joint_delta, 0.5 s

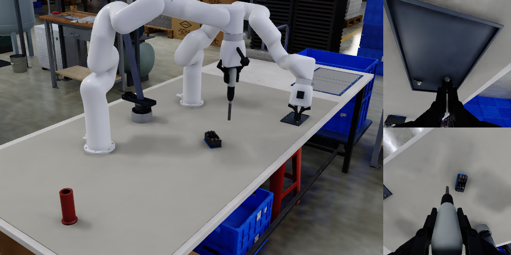R joints 26 14 23 91 -8 76 79, 445 59 290, 3 -1 -100, -48 -88 0, 36. L joints -2 36 -17 104 40 51 58, 609 440 32, 8 -34 -94, 97 23 0, 2. Camera 1234 -1352 788, -52 75 -41, 82 58 2

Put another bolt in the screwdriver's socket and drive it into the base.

R500500500498500502500464 L507470490500481525521498
